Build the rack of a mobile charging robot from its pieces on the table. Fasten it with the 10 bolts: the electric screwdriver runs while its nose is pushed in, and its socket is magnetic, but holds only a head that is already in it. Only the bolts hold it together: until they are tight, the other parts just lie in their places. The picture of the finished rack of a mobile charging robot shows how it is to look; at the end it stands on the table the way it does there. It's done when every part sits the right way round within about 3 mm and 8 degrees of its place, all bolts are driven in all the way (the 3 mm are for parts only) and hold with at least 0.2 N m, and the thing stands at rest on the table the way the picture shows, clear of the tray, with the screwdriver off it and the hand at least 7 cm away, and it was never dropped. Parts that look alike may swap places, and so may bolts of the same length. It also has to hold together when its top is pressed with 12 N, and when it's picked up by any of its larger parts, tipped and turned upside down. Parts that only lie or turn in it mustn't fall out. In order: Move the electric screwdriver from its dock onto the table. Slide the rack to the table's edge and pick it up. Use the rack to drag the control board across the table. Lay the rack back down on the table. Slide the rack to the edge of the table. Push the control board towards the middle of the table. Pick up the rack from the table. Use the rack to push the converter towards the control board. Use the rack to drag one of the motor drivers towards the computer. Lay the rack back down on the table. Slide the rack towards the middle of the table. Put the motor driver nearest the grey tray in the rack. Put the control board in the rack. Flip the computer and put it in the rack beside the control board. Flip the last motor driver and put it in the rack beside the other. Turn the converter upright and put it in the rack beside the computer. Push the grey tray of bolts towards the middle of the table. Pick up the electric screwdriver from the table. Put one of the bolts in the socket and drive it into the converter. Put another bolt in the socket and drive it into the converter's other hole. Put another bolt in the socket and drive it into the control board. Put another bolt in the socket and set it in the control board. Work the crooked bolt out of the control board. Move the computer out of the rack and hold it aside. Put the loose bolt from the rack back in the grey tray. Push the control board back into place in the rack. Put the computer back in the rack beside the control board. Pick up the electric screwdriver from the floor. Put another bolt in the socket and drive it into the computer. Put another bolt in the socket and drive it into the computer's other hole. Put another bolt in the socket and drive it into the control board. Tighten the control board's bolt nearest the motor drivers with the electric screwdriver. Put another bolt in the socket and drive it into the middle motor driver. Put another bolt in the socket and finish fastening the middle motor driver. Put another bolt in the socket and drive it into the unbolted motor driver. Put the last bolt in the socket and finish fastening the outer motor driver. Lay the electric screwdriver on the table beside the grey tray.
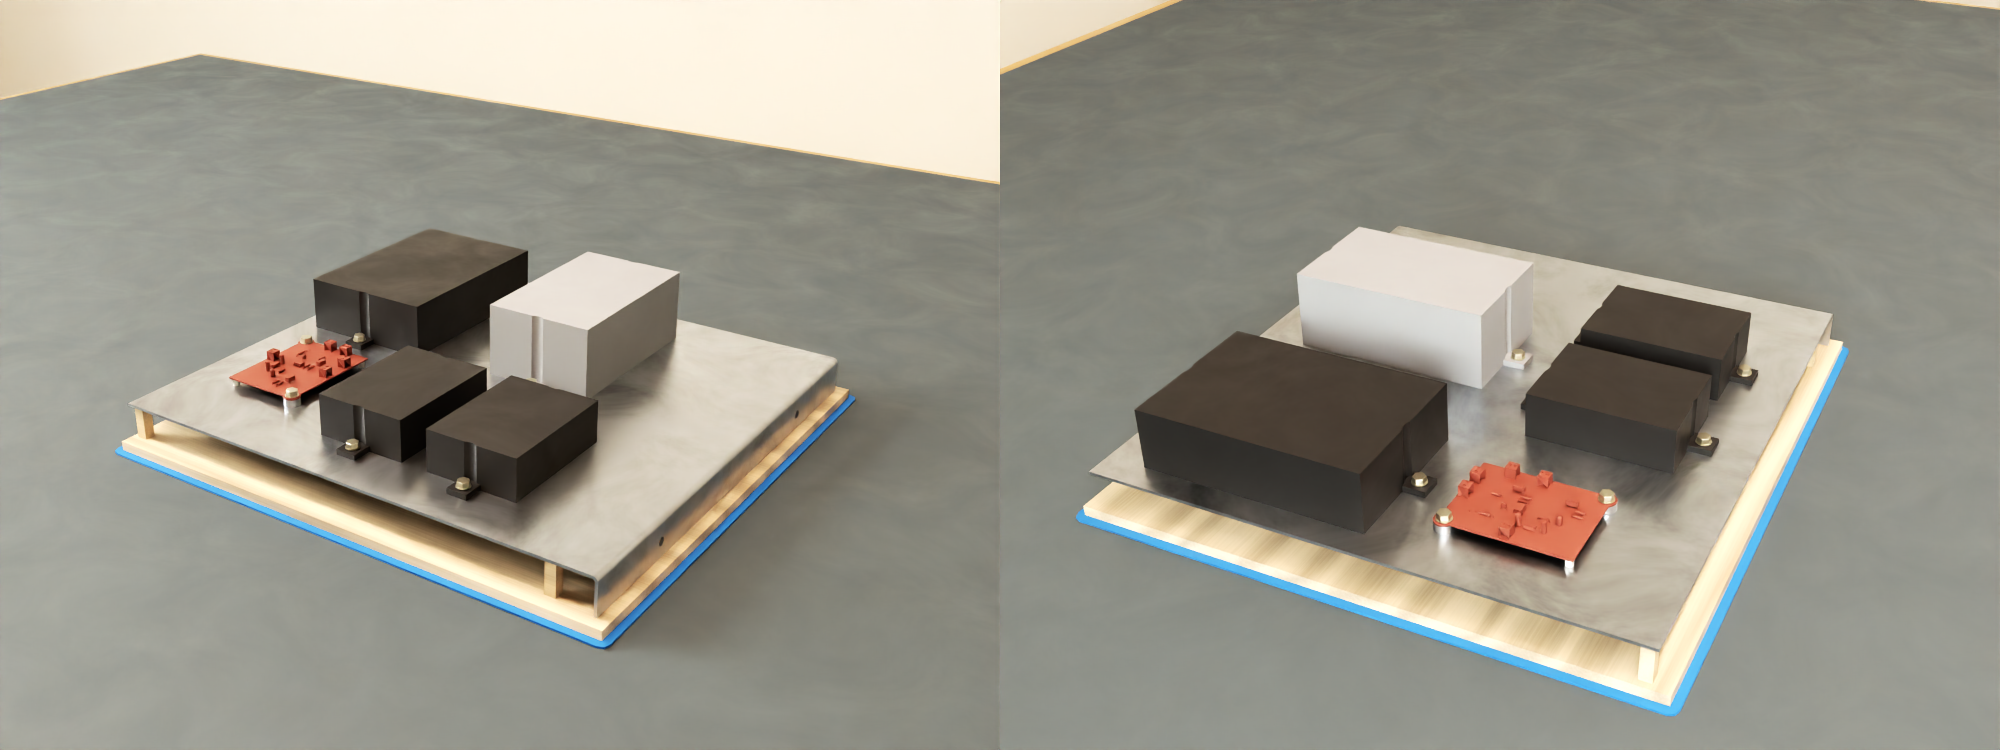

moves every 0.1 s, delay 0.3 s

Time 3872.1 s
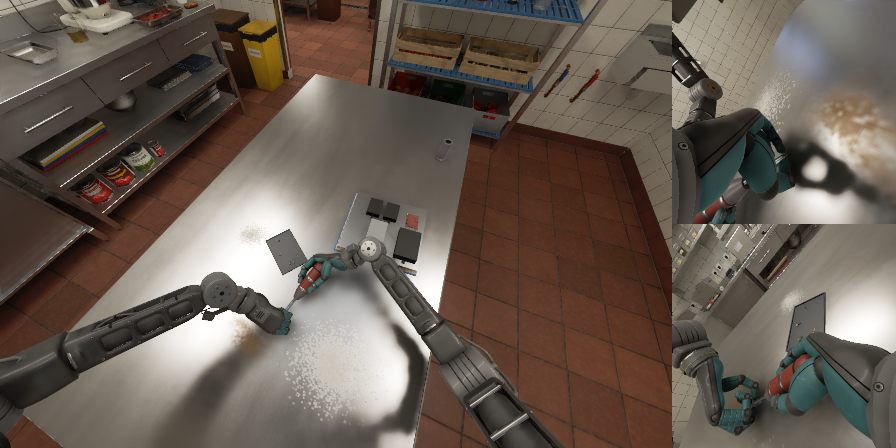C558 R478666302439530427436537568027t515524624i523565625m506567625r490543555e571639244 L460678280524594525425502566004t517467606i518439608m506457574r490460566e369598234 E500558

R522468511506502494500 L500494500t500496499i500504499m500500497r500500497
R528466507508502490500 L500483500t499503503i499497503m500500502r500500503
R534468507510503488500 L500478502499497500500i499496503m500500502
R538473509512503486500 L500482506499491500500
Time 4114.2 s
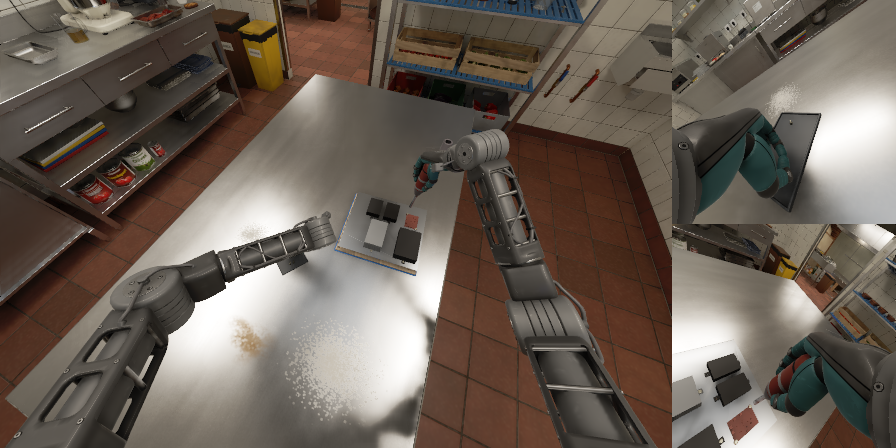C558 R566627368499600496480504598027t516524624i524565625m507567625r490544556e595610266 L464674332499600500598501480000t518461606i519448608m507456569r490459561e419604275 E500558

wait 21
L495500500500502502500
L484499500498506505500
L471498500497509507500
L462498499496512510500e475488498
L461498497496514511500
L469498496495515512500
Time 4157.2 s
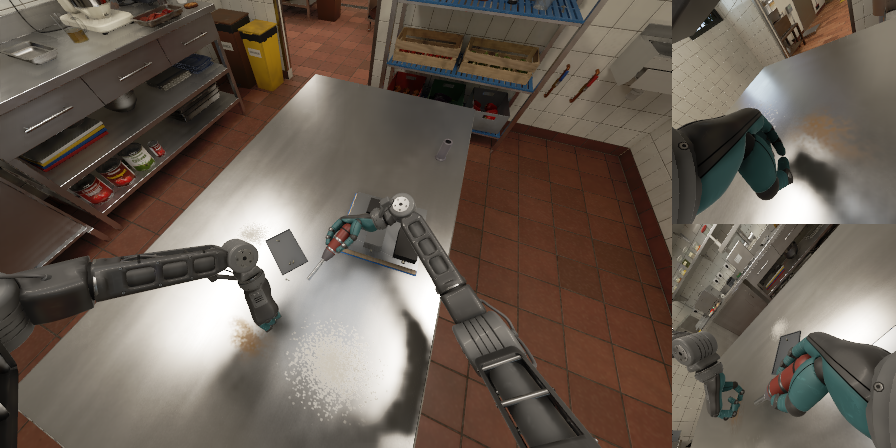C558 R499647325439529426436537567027t515524624i523565625m506566625r490544556e576626260 L451670280501600499452502588000t517464606i518442608m507458572r490460565e381575262 E500558

L502500509500481500500e493498492
L502500509500481500500
L501500510500481500500
L501501509500481500500
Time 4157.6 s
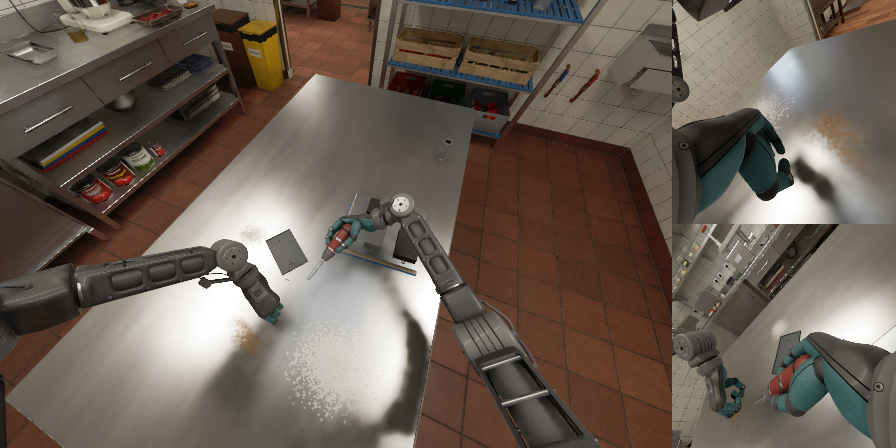C558 R499647325439529426436537567027t515524624i523565625m506567625r490544556e576626260 L452670284501600499429502571001t517465607i518441608m507457574r490460566e378576258 E500558

L502500509501481499500
L501500509501481500500e493497492
L501499509500481500500
L501499510500481500500
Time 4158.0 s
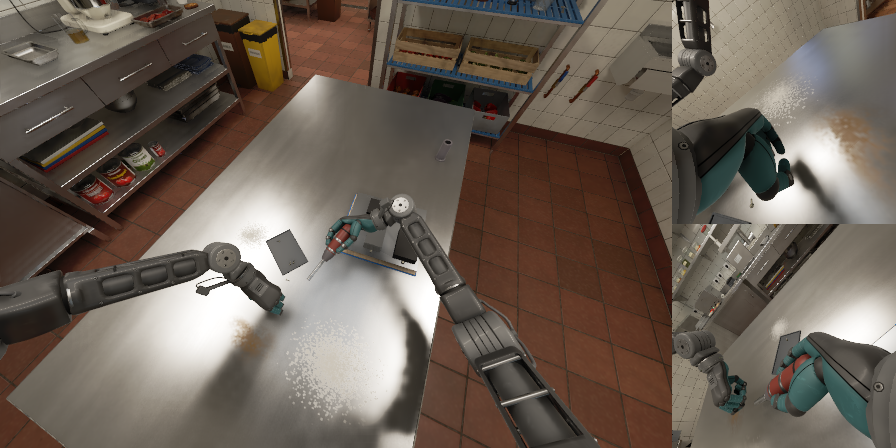C558 R499648325439529426436537567027t515524624i523565625m506567625r490544556e576626260 L452671287502600499413502549001t517465607i518441608m507457574r490460566e375576255 E500558

L502500509500481500500
L501501509500480500500
L502500509501480499500e496495495
L501500509501481499500
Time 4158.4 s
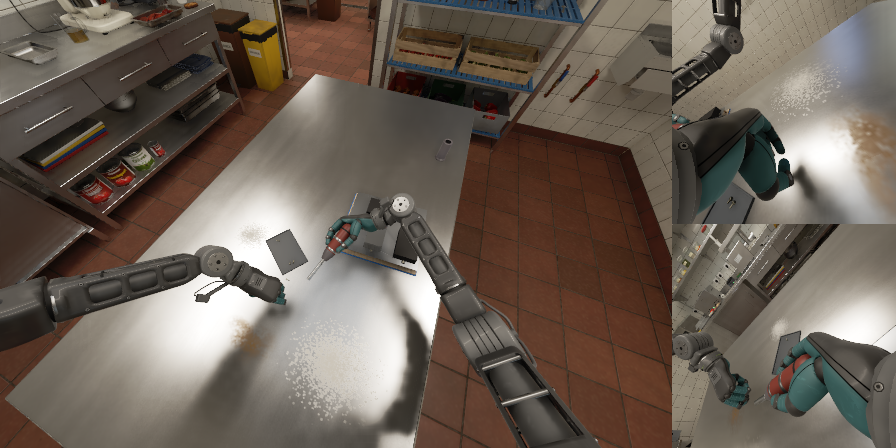C558 R499647325439529426436537567027t515524624i523565625m506567625r490544556e576626260 L453670291502600499403502524001t517465607i518441608m507457574r490460566e372575252 E500558

L501499509500481500500e497498495
Re500499500 L501500509500481501500
L501501508500481500500e497501495
L502501508500481500500e497503495
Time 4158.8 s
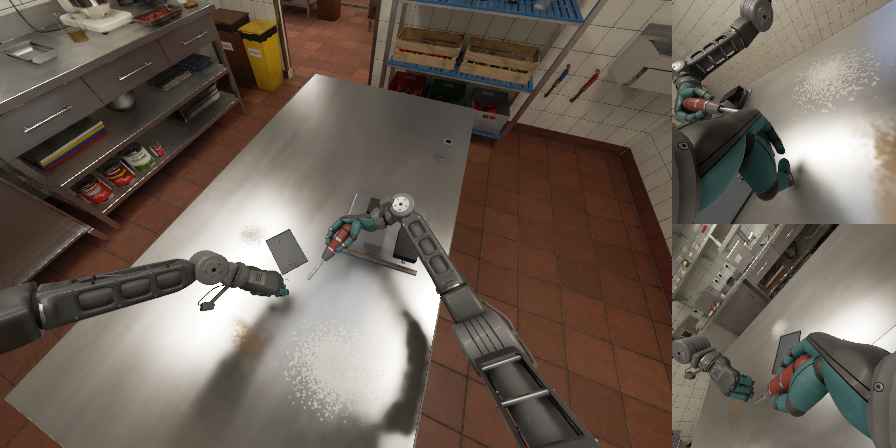C558 R499647325439529426436537567027t515524624i523565625m506567625r490544556e576626260 L454670295502600500400502496001t517465607i518441608m507457574r490460566e371573250 E500558

L502499508500481500500e497503495
L502500510500481500500
L501499510500480500500
L502499510500480500500
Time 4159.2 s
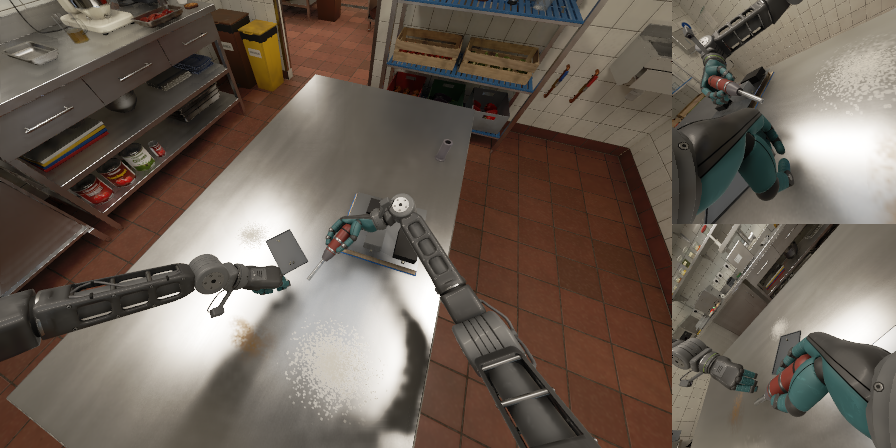C558 R499648325439529426436537567027t515524624i523565625m506567625r490544556e576626260 L454671298502600500405502469001t517465607i518441608m507457574r490460566e370574248 E500558

L502500509500480500500
L502500509501481500500
L501500508501480500500
L501500508500480500500
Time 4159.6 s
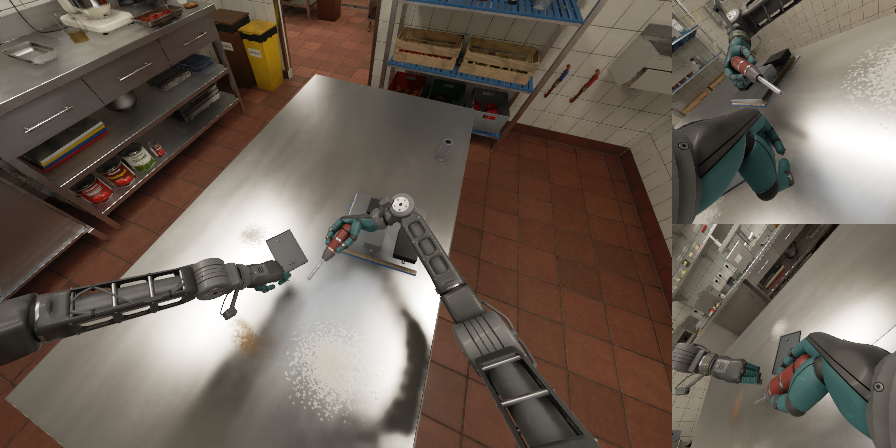C558 R499648325439529426436537567027t515524624i523565625m506567625r490544556e576626260 L455670302501600500417501445001t517465607i518441608m507457574r490460566e369575247 E500558

L501500508500480500500
L501500509501481500500
L502499508501481500500
L502499508500481500500
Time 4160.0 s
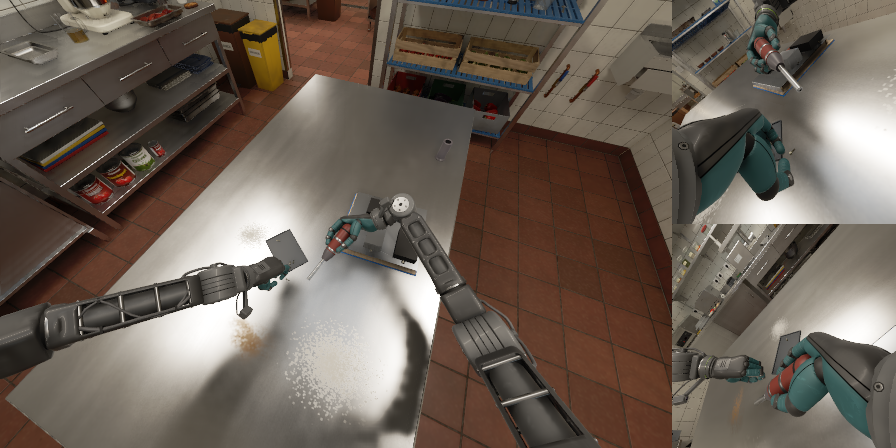C558 R499648325439529426436537567027t515524624i523565625m506567625r490544556e576626260 L455670305501600501435501424001t517465607i518441608m507457574r490460566e369581245 E500558

L502500507500483500500
L501500506500487500500
L501500504501492500500
hold
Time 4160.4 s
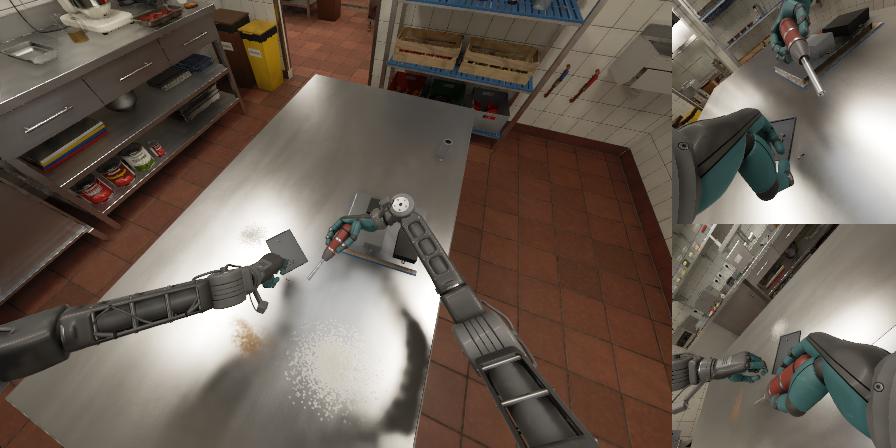C558 R499648325439529426436537567027t515524624i523565625m506567625r490544556e576626260 L456670309501600501458502409001t517465607i518441608m507457574r490460566e370586246 E500558

L500500500
hold
hold
Rt503531489
